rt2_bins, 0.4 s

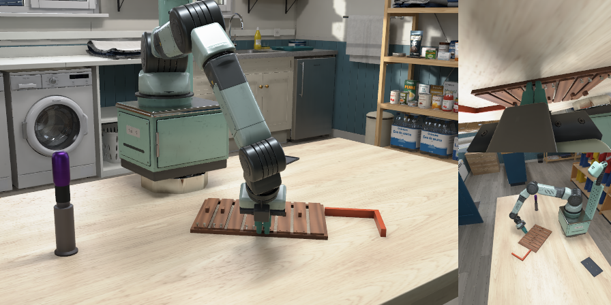R 462 -59 788, -40 39 -83, -70 -72 0, 6. Camera 1345 -839 1243, -77 59 -24, 61 79 1

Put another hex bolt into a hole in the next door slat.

0 128 128 126 128 128 128 255
